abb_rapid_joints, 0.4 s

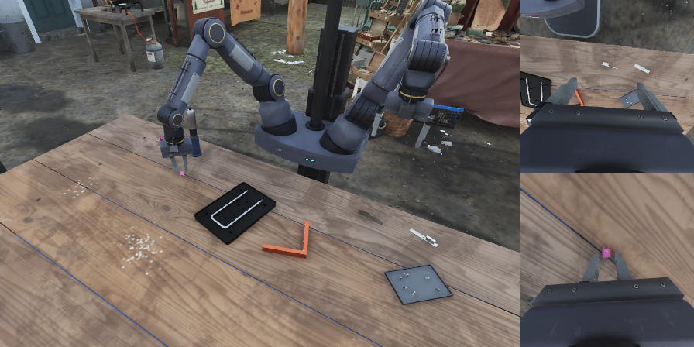R joints 12 38 -11 93 -17 44 -54, 480 -362 792, 0 0 -100, 72 -70 0, 28. L joints 6 -13 -1 108 -20 83 -5, 297 332 1057, 0 0 -100, 0 100 0, 110. Torso joints 455. Base. Camera 1104 316 1474, -69 -36 -63, -48 88 2
T_ROB_R: MoveAbsJ [11.6,38.1,-11.4,92.8,-16.8,43.7,-54.3], vmax, fine, tool0;
T_ROB_R: g_MoveTo 28.1;
T_ROB_L: MoveAbsJ [6.3,-12.6,-0.6,107.6,-20.1,83.0,-4.7], vmax, fine, tool0;
T_ROB_L: g_MoveTo 110.0;
Set_torso [455.0];
Set_base [0.0,0.0,0.0];

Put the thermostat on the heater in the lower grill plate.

T_ROB_R: MoveAbsJ [12.2,39.6,-11.5,92.9,-16.9,41.9,-54.2], vmax, fine, tool0;
Set_base [0.0,0.2,0.0];
